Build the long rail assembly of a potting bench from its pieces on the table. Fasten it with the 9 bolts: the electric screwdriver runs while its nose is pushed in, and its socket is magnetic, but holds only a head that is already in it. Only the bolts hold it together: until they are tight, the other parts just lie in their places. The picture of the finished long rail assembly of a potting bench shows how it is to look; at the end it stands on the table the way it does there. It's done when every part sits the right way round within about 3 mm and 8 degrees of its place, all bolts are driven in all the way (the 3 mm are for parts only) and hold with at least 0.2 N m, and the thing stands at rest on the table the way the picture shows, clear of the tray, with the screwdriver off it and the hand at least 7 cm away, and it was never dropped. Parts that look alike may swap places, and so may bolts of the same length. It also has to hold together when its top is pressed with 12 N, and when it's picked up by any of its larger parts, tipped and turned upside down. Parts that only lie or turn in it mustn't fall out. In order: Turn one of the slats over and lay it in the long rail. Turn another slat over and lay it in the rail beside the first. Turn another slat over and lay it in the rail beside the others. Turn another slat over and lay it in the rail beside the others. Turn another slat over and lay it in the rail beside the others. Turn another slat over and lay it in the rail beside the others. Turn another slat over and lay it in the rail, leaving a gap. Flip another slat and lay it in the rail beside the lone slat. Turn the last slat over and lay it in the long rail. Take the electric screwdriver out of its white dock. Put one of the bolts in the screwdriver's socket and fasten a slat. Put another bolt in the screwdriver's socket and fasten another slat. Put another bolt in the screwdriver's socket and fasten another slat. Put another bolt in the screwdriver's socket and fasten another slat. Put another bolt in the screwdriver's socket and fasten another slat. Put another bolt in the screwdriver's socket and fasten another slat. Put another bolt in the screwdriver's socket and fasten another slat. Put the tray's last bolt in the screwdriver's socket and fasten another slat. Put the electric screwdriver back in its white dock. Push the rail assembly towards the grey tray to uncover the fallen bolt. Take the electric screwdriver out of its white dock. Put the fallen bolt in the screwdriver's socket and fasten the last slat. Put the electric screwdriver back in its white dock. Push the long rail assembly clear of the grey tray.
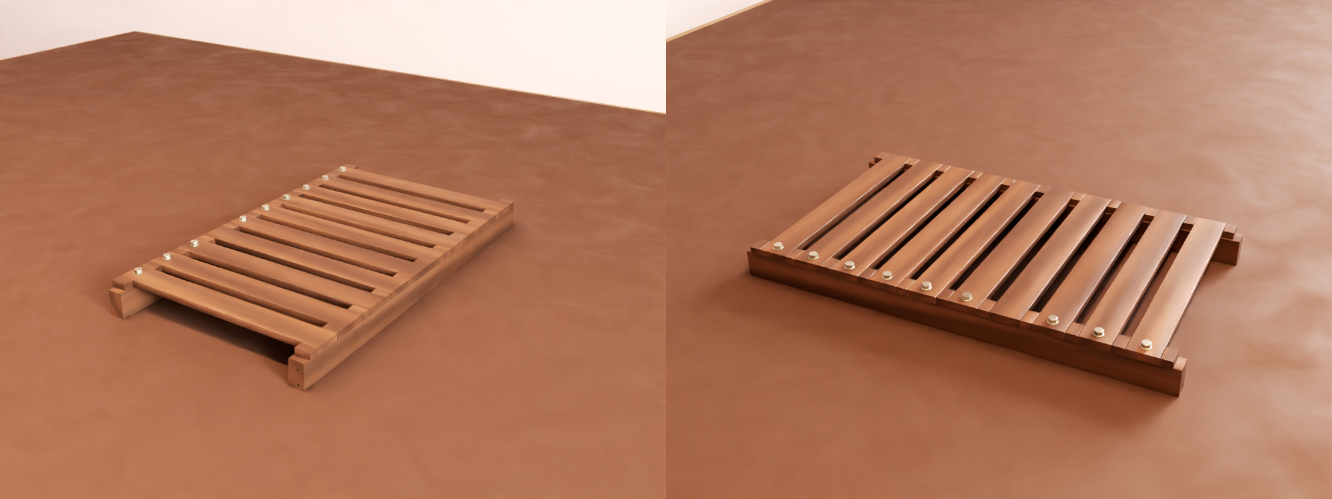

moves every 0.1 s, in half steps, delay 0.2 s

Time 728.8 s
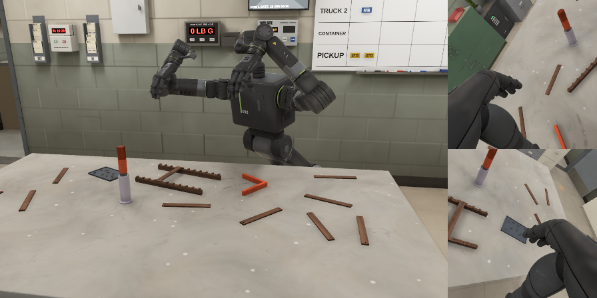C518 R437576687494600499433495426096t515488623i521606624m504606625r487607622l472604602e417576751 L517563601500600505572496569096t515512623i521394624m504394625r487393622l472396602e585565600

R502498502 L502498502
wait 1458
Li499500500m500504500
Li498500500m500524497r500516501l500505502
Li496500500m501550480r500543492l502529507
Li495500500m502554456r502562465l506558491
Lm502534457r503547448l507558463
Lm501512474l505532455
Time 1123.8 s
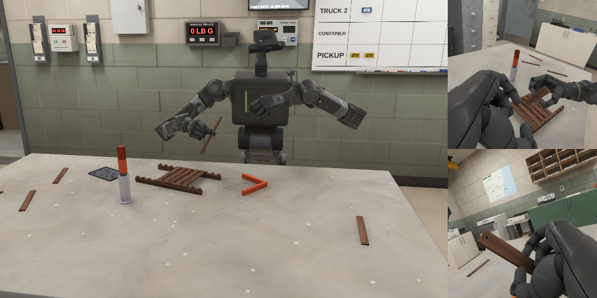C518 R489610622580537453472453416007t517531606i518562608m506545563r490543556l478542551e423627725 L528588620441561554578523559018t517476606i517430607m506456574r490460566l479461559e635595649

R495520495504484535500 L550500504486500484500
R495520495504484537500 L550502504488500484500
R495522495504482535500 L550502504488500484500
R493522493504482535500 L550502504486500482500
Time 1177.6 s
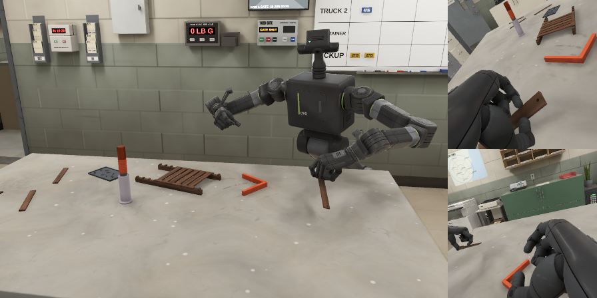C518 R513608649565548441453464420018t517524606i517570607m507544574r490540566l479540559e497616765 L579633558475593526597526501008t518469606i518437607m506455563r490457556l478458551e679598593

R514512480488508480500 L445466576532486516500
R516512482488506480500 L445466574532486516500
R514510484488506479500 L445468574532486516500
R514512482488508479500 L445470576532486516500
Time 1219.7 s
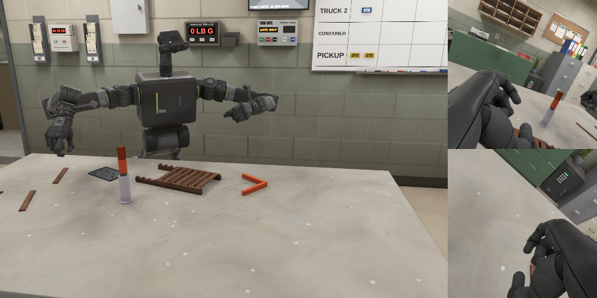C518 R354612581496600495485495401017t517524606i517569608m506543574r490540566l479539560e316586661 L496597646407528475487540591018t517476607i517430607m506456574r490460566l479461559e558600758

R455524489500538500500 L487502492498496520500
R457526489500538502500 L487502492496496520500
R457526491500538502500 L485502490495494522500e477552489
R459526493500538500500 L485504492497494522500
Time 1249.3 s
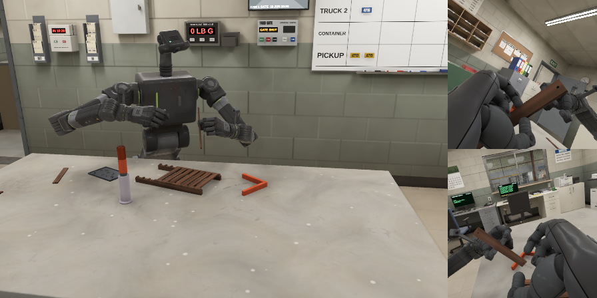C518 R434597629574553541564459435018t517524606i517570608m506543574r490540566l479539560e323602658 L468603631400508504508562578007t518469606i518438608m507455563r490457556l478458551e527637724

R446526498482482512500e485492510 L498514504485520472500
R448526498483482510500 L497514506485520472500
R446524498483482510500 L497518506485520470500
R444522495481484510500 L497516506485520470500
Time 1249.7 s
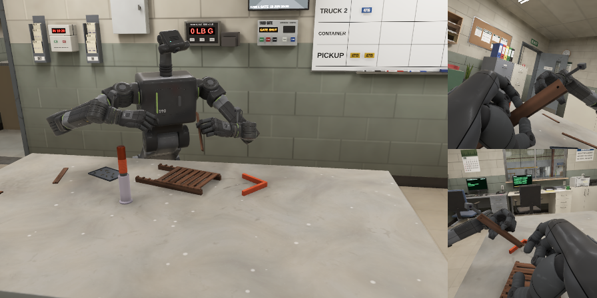C518 R421603627565564542575457449018t517524606i517570608m506543574r490540566l479539560e320602661 L468608631406530516533566568007t518469606i518438608m507455563r490457556l478458551e528631717

R444524495480484512500 L497514506485520472500
R446524496482482512500 L497514506485520472500t499496498
R446524494482482512500 L497514506485520472500
R448526494483484510500 L497514506485520472500
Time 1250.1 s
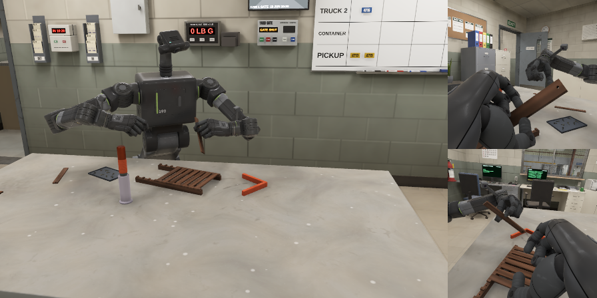C518 R408609625555573540583457464018t517524606i517570608m506543574r490540566l479539560e317600663 L468613633417551525555563555007t518469606i518438608m507455563r490457556l478458551e528624710

R450524496483484510500 L497516506483520470500t500496498
R448524498482482512500 L495516505483520470500
R446524498482482512500 L495516505485520472500
R446524496483484510500 L495516505485518472500
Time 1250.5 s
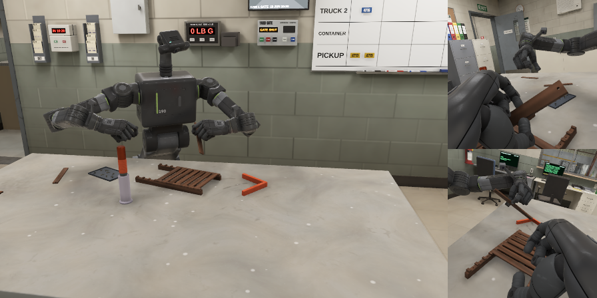C518 R396615622545582536589460480018t517524606i517570608m506543574r490540566l479539560e315600665 L468617633434569529574555538007t517469606i518438608m507455563r490457556l478458551e527617704

R446524498483484510500e491488507 L495516507485518472500i501506498e496468481
R446526500482482512500 L495516509485520472500
R446526500480482512500 L497516510485520472500
R448528500482482512500 L495518507483520470500i501507497
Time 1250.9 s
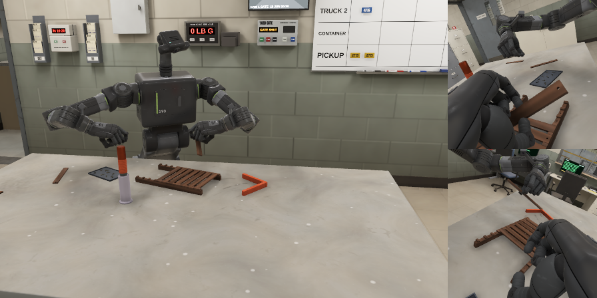C518 R385620619534589530594465496018t517524606i517570608m506543574r490540566l479539560e313598667 L468622634454584529588541522007t517469606i518438608m507455563r490457556l478458551e526611700

R448526500482484512500 L495518507483520472500
R448524500483484510500 L495516509485520472500
R448524500483484510500 L495518509485520472500
R448526500482482512500 L497518510485520470500
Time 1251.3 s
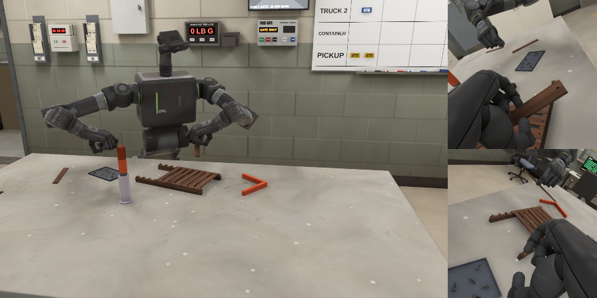C518 R373626617524595522596473512018t517524606i517570608m506543574r490540566l479539560e310596669 L468626634476594524597523505007t517469606i518438608m507455563r490457556l478458551e524606697

R446528498480482512500 L497518510485520470500
R446526498481484510500 L497520510485520472500
R450522500483486510500 L495520509485520472500
R454520501485486510500 L495520509485520474500
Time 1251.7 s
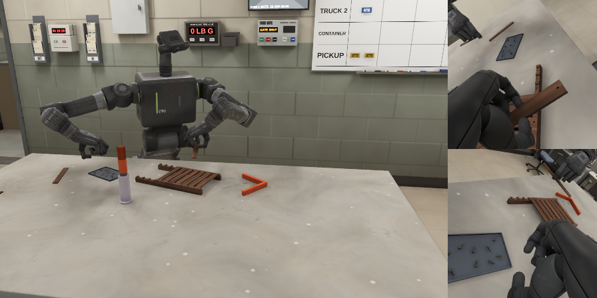C518 R361631615514598511595483527018t517524606i517570608m506543574r490540566l479539560e308594672 L469630635500599516599502489007t517469606i518438608m507455563r490457556l478458551e523603695

R464516500489488509500 L497514508486516478500
R476510499493492505500 L500510504492510485500
R490502501 L500504502
L500500502498502498500
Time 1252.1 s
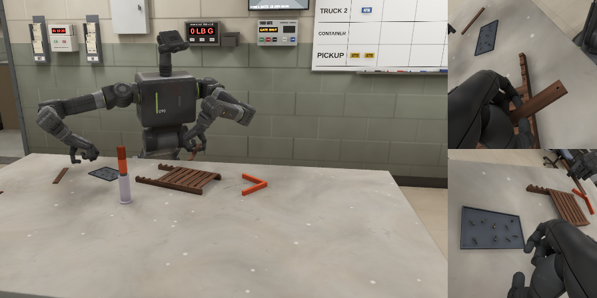C518 R352635614508600501592492537018t517524606i517570608m506543574r490540566l479539560e305592675 L469635636520598504596482477007t517469606i518438608m507455563r490457556l478458551e521602693

hold
hold
hold
R502498502 Lt501496498
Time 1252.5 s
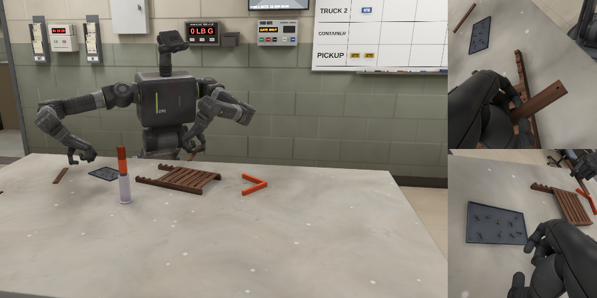C518 R350636614507600501592494539018t517524606i517570608m506543574r490540566l479539560e305591676 L468635636523597502594478475007t517469606i518438608m507455563r490457556l478458551e521601693

B500500492
B501501477
B501501459
Lt500496498 B502501445
R500498504498500500500 B502502439
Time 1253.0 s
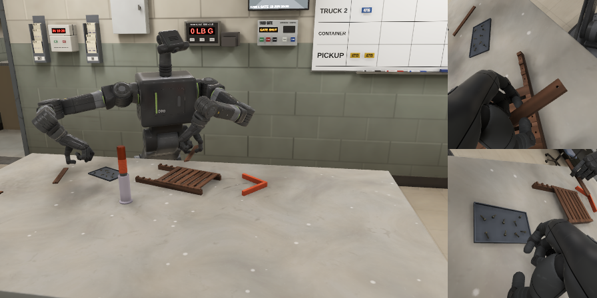C518 R344636617507600500594494535018t517524606i517570608m506543574r490540566l479539560e303591679 L464635633523597501593478471007t518469606i518438608m507455563r490457556l478458551e520601690

B502502440
R504496502 B502501449
L504498502 B501501462
B500501480
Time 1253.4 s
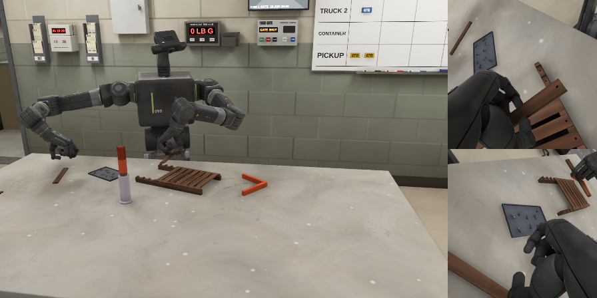C518 R323636632507600498598494518018t517524606i517570608m506543574r490540566l479539560e293591700 L443635627523597497587478455007t518469606i518438608m507455563r490457556l478458551e508601674

hold
hold
hold
hold
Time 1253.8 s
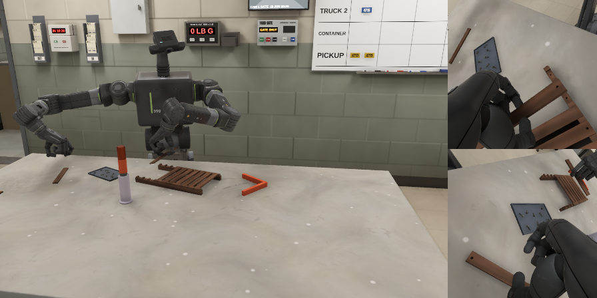C518 R317636637507600498599494513018t517524606i517570608m506543574r490540566l479539560e290591709 L437635626523597496584478450007t518469606i518438608m507455563r490457556l478458551e503601667

hold
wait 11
Lt499496498
hold
hold
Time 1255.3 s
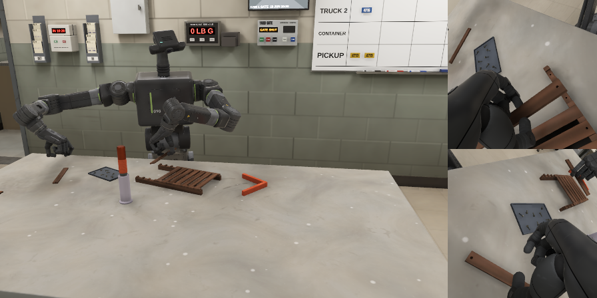C518 R317636637507600498599494513018t517524606i517570608m506543574r490540566l479539560e290591709 L437635626523597496584478450007t518469606i518438608m507455563r490457556l478458551e503601668

hold
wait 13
Lt501497498
hold
hold
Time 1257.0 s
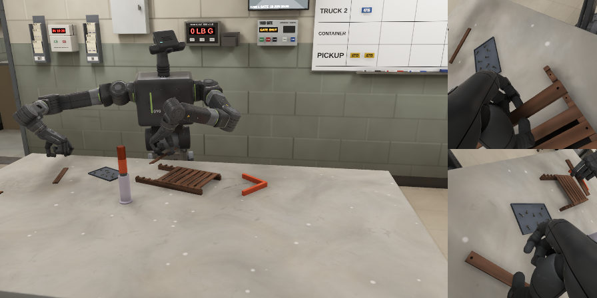C518 R317636637507600498599494513018t517524606i517570608m506543574r490540566l479539560e290591709 L437635626523597496584478450007t517469606i518438608m507455563r490457556l478458551e503601668

hold
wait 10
Lt499497498
hold
hold
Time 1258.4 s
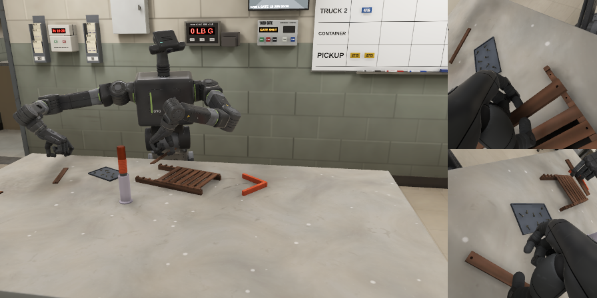C518 R317636637507600498599494513018t517524606i517570608m506543574r490540566l479539560e290591709 L437635626523597496584478450007t518469606i518438608m507455563r490457556l478458551e503601668

hold
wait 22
Li501507496
hold
hold
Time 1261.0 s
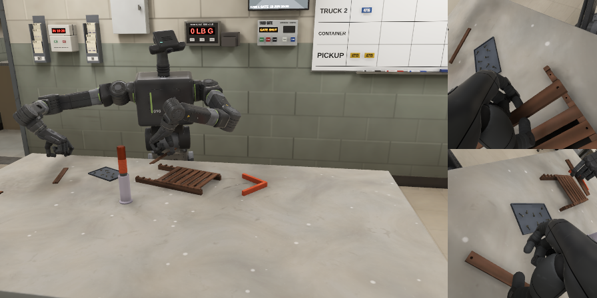C518 R317636637507600498599494513018t517524606i517570608m506543574r490540566l479539560e290591709 L437635626523597496584478450007t518469606i518438608m507455563r490457556l478458551e503601668

Li501507497
hold
hold
hold
hold
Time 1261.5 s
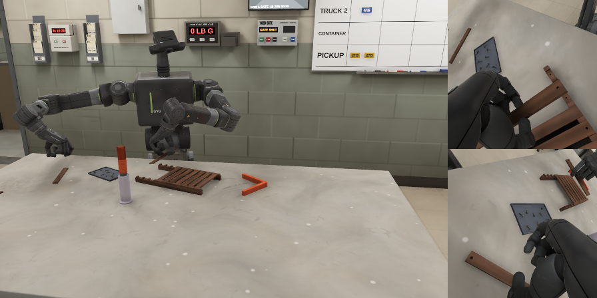C518 R317636637507600498599494513018t517524606i517570608m506543574r490540566l479539560e290591709 L437635626523597496584478450007t518469606i518439608m507455563r490457556l478458551e503601668

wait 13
L502502502
L500518502498502500500
L498536502494502499500
L498550504492504499500
L500556504492504499500
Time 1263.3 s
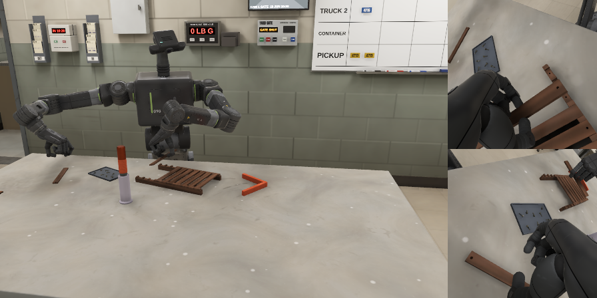C518 R317636637507600498599494513018t517524606i517570608m506543574r490540566l479539560e290591709 L436638626523597495584478450007t518469606i518439608m507455563r490457556l478458551e503602668

L500556502494504499500
L500548500494502499500
L500536500
L502520502
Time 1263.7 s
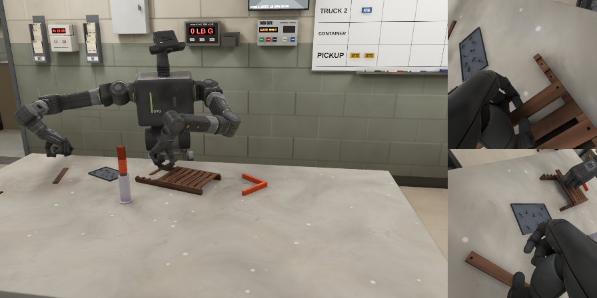C518 R317636637507600498599494513018t517524606i517570608m506543574r490540566l479539560e290591709 L436649626523597489582474449007t518469606i518439608m507455563r490457556l478458551e503608670

L500508502
hold
L498500504
L498500504
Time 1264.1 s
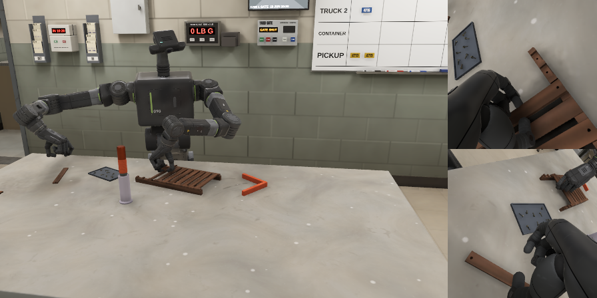C518 R317636637507600498599494513018t517524606i517570608m506543574r490540566l479539560e290591709 L436653626524596488582474449007t518469606i518439608m507455563r490457556l478458551e503610671

L498500504500500502500
L496500504502500504500
L498500504504500504500
L498502504504500504500t500496498
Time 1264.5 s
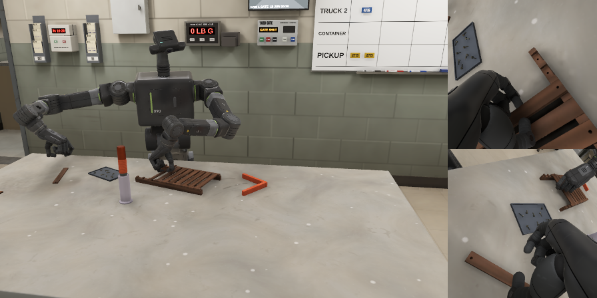C518 R317636637507600498599494513018t517524606i517570608m506543574r490540566l479539560e290591709 L435653626523597488582474450007t518469606i518439608m507455563r490457556l478458551e503610671

L498502504504500502500
hold
L498502504504502502500
L498502504504502504500
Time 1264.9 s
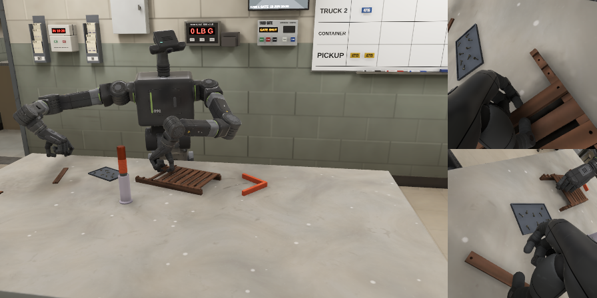C518 R317636637507600498599494513018t517524606i517570608m506543574r490540566l479539560e290591709 L435653626521597491583477449007t518469606i518439608m507455563r490457556l478458551e503611671

L496504502
hold
Lt500495499i501504499
L502500504t500496499
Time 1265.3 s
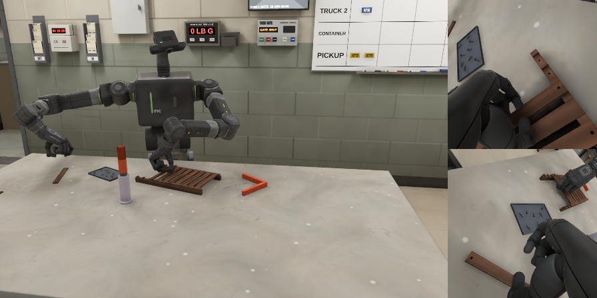C518 R317636637507600498599494513018t517524606i517570608m506543574r490540566l479539560e290591709 L434654626520598492583479448005t518468605i519442606m507455563r490457556l478458551e502611671

Lt500499499i500499500m500501504r500501503l500501503
Lt500503502i499494501m500500507r500502506l501502506
Lt500505501i499492501m500501510r500501505l500501505
Lt500505501i499492501r500501506l500502506
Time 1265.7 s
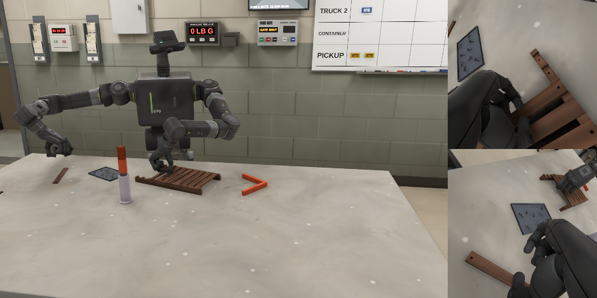C518 R317636637507600498599494513018t517524606i517570608m506543574r490540566l479539560e290591709 L434654626519598492583479448004t518467606i519442607m507456565r490458558l478459552e502611671

Lt500505500i499496500m500501505r500501505l500501504
L504500500t500504501
hold
L504494500t500505502i500498500
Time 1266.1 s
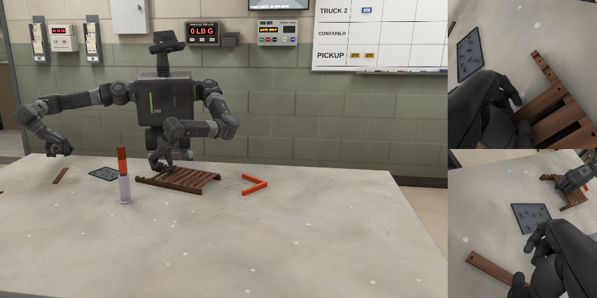C518 R317636637507600498599494513018t517524606i517570608m506543574r490540566l479539560e290591709 L434654626519598492583479448012t517472605i517434608m507457574r490460565l479461559e502611671

L504482500
L502468502t500505502i500499500
L502462502t500501500
L502466502t500498499
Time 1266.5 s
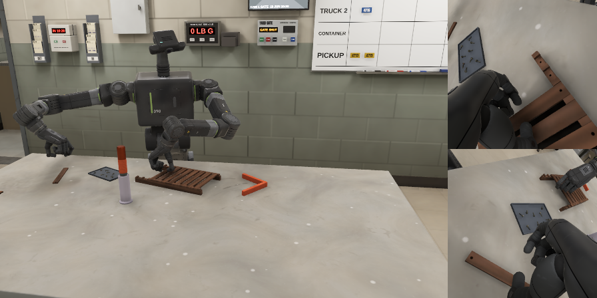C518 R317636637507600498599494513018t517524606i517570608m506543574r490540566l479539560e290591709 L434652626519598492583479448017t517476607i517432608m507457574r490460566l479461560e502611671

L502480502
hold
hold
hold
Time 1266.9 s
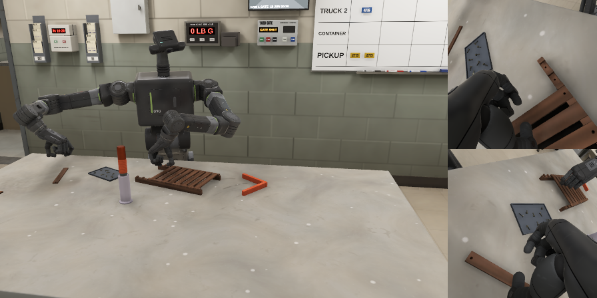C518 R317636637507600498599494513018t517524606i517570608m506543574r490540566l479539560e290591709 L434647626519598492583479448015t517475606i517432608m507457574r490460566l479461560e503608670

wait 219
R502502502
R500514502
R500532502
R498554502
R498568500
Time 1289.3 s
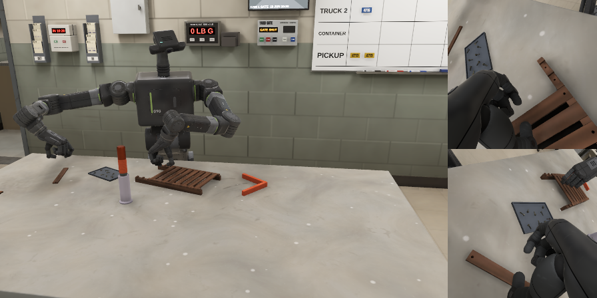C518 R317638637507600498599494513018t517524606i517570608m506543574r490540566l479539560e290591709 L434647626519598492583479448015t517475606i517432608m507457574r490460566l479461560e503608670

R498566500
R500552502
R502536502
R502522502
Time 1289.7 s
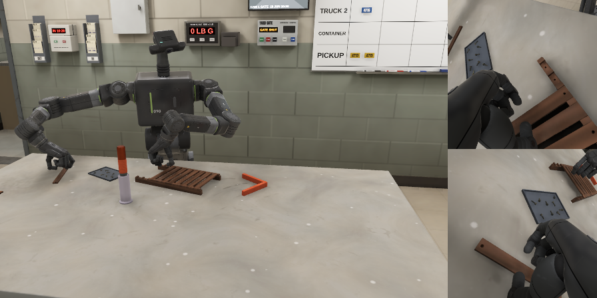C518 R316652637507600498599494513018t517524606i517570608m506543574r490540566l479539560e291595708 L434647626519598492583479448015t517475606i517432608m507457574r490460566l479461560e503608670

R502510502
hold
L502498502
hold
hold
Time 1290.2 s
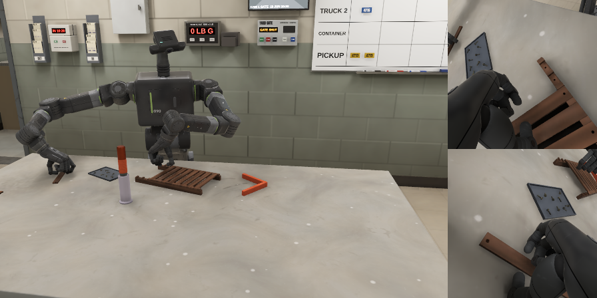C518 R316656637507600498599494513017t517524606i517570607m506543574r490540566l479539560e291596708 L434647626519598492583479448015t517475606i517432608m507457574r490460566l479461560e503608670

hold
Ri500500501
hold
hold
Rt500501500i500501501
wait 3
Ri499501502
R500500504t500502500i500499501 L502496502
R498500504498500502500t500503500i500498500r500500499l500500499 L506494501498500504500
Rt500505498i501495498m500500497r500500497l500500497 L510490501495500507500
Rt500506498i501493498l501500497 L514486502493502509500
Rt501505498m500500497r500500497 L516482504490504513500
Rt501504499i501496499m500500497r500500497l501500498 L520480504488504515500e537502514
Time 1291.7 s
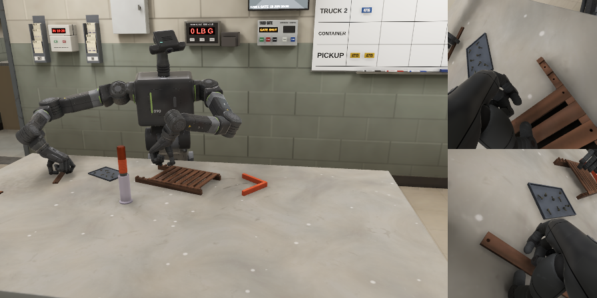C518 R316656637506600497599494513013t517527606i517568607m506543573r490540565l479539559e291596709 L435646626517598490583480448015t517475606i517432608m507457574r490460566l479461560e504609670

Rt500503500i500497500m500500497l500500498 L522478505488504517500
Rt500504500i500496500m500500497r500500497l500500498 L522476503488504519500
Rt500505499i500495499m500500497r500500497l500500498 L522478505488504519500
Rt501506498i501494498m500500497l500501498 L524478505488504517500
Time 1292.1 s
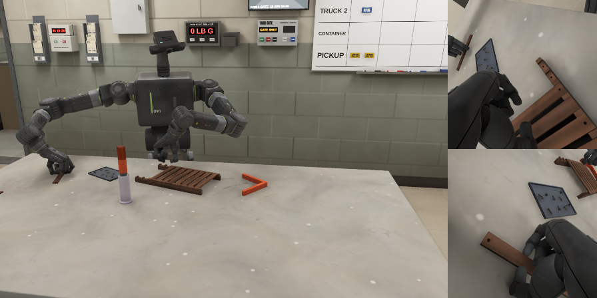C518 R316656637506600497599494513007t518531605i518564606m506543569r490540561l480539555e291596709 L438642626507598482584485448015t517475606i517432608m507457574r490460566l479461560e512609673

Rm500500497r500501497l500501498 L524478505488504517500i500499500
R502498502m500501498l500501498 L522478503488504519500
R502496502m500501498 L520478502488504519500
R500494502m500501499r500501499l500501499 L522478505490504517500
